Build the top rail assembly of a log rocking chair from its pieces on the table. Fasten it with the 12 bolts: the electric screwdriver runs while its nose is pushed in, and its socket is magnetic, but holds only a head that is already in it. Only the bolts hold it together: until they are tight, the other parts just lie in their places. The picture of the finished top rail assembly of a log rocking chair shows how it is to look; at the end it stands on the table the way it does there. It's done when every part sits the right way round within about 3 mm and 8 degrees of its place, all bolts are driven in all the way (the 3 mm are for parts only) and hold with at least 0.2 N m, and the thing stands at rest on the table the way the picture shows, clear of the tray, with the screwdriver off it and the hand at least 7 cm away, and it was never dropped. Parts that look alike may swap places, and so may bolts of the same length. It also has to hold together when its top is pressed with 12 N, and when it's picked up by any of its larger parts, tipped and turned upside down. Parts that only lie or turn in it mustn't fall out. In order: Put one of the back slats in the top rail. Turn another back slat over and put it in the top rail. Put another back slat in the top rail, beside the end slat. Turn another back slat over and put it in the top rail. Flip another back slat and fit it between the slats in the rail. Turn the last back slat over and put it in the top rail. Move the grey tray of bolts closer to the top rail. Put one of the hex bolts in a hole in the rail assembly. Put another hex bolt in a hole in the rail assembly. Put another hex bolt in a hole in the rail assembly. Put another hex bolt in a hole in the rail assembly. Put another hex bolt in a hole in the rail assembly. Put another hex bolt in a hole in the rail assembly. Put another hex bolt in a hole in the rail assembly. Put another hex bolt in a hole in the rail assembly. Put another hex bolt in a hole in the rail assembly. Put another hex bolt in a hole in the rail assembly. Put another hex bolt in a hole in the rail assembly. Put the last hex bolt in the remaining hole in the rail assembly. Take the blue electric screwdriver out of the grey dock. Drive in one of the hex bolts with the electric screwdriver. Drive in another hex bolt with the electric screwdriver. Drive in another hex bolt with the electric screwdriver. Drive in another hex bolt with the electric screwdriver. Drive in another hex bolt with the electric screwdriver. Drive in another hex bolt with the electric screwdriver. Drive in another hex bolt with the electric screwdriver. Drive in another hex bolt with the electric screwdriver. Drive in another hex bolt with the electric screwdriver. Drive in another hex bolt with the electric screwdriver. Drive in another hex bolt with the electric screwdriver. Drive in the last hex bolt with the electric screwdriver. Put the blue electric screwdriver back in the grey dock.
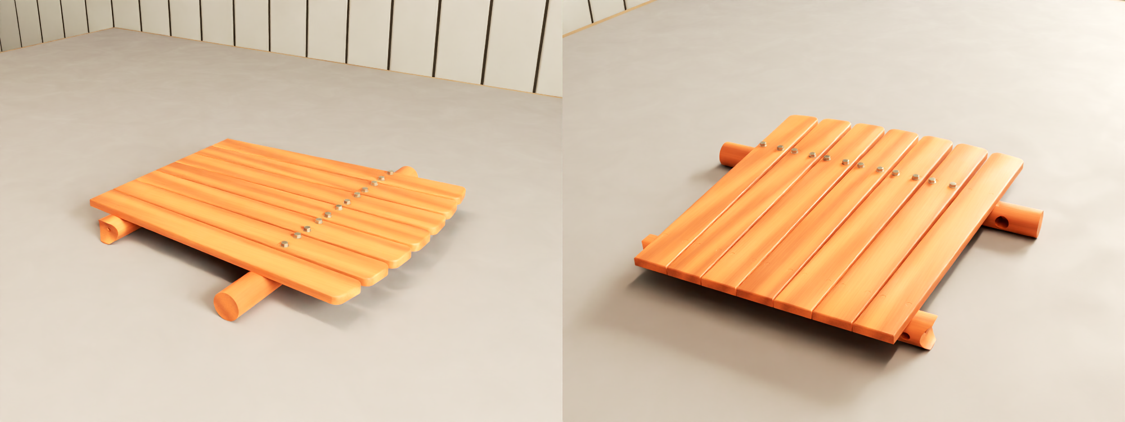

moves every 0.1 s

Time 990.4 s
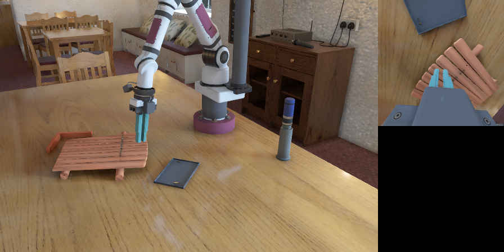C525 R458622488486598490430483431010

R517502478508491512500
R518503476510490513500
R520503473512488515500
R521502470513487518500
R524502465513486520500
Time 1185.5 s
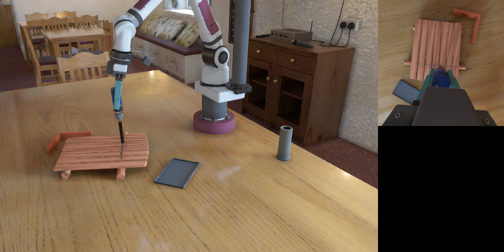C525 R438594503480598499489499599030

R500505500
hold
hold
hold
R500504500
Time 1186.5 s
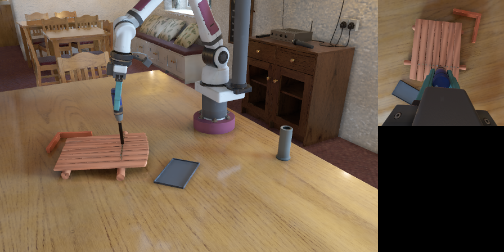C525 R438595503479598499489499599030

hold
R500504500
hold
hold
hold
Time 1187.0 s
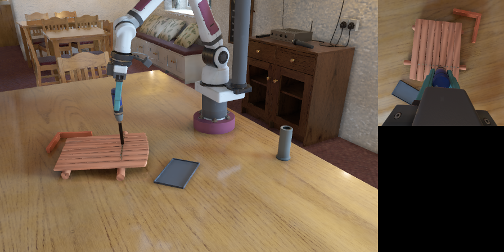C525 R438595503479598499489499599030

hold
hold
hold
hold
R500504500
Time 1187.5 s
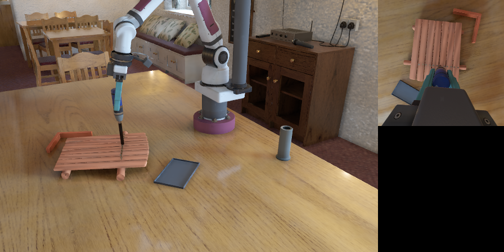C525 R438595503479598499489499599030

R499504500
R499504500
hold
hold
hold
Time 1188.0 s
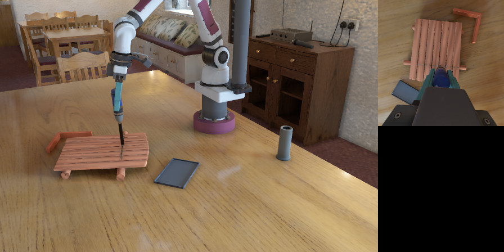C525 R438596503479598499489499599030

R500504500
hold
hold
hold
hold
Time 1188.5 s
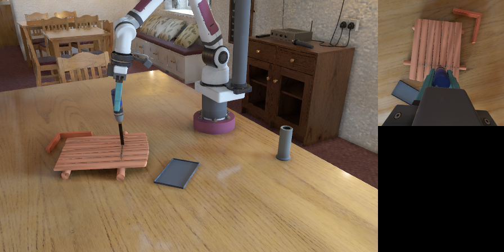C525 R438596503479598499489499599030

hold
hold
R499504501
hold
hold
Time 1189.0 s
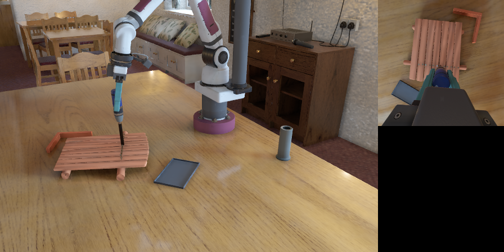C525 R438596503479598498489499599030

hold
R500504501
hold
hold
hold
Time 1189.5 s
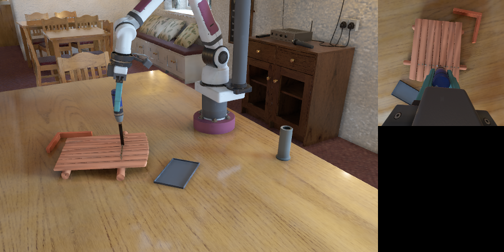C525 R438596503479598498489499599030

hold
hold
R499503500
hold
hold
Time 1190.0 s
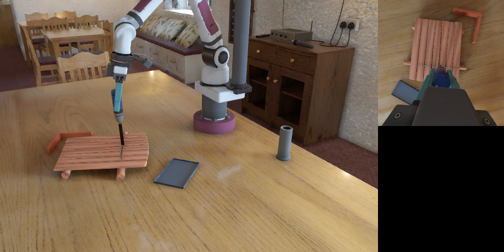C525 R438596503480598498489499599030

hold
hold
hold
hold
hold
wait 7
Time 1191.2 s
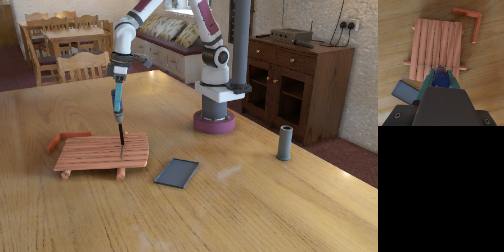C525 R438596503480598498489499599030

hold
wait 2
R499501501
R499499501
R500498500
R500499498502500501500
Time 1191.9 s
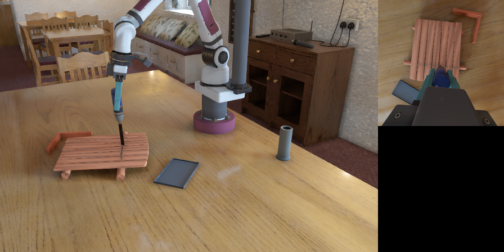C525 R438595503479598498489499599030

R500500493506500501500
R500500488510500502500
R501502483512500502500
R501501480513500502500
R501502479512500503500
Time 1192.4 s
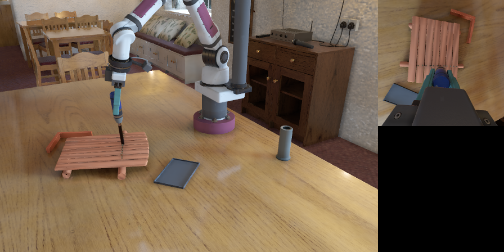C525 R439595496477595520490477597030

R500503481510499503500
R500503484508499502500
R501503488507499501500
R501503491506499501500
R501503493506500501500
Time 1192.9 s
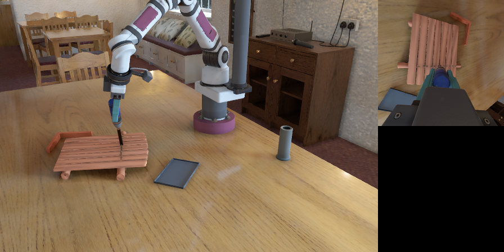C525 R439596488474590536490461591030

R501502494505500501500
hold
R500497499
R500494501499500500500
R500491503497500499500
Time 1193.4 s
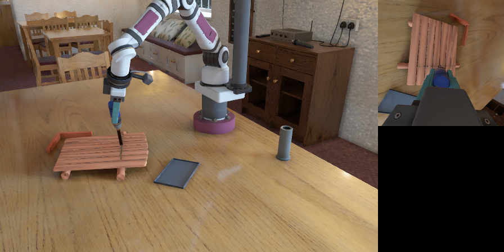C525 R440596486473588539490457590030

R499491508494500499500
R498491514488500498500
R497492519484500498500
R496493521483500498500
R495494522483500498500
